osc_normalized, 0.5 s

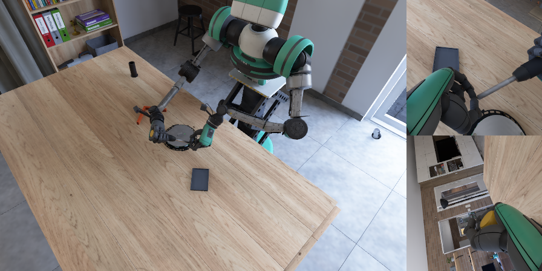R 665 25 985, 3 77 64, 76 40 -51, 0, tips 35 64 103, 20 38 68, 6 36 67, -9 32 63, -22 31 59. L 537 45 831, 45 -60 -66, -62 -74 25, 0, tips 19 -41 105, 19 -54 107, 7 -45 63, -10 -43 56, -22 -42 51. Base. Camera 1036 639 1774, -46 -47 -75, -72 69 1

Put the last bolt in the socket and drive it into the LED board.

[0.000, 0.000, 0.000, 0.000, 0.000, 0.000, 1.00, 0.000, 0.000, 0.000, 0.000, 0.000, 0.000, -0.003, -0.001, 0.006, -0.001, 0.005, 0.011, 0.000, 0.000, 0.000, 0.007, 0.007, -0.003, 0.291, -0.157, 0.223, 1.00, 0.000, 0.000, 0.000, 0.000, 0.000, 0.000, 0.000, 0.000, 0.000, 0.000, 0.000, 0.000, 0.000, 0.000, 0.000, 0.000, 0.000, 0.000]
